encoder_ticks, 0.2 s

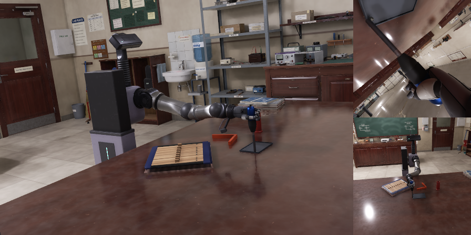R joints 7 73 -45 45 19 42 26, -88 -889 164, -51 -86 -9, 86 -51 -1, 0, tips 12 50 97, 17 40 99, 4 30 99, -9 38 95. Torso joints 606. Base. Camera -1496 -1586 526, 76 61 -20, 60 -79 -11
2122,2876,1535,2562,2264,2528,2345,0,12,50,97,17,40,99,4,30,99,-9,38,95,606,0,0,2048

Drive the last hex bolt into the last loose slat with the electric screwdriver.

2123,2877,1532,2564,2261,2529,2350,0,21,61,92,17,37,99,4,28,98,-9,38,95,606,0,0,2048
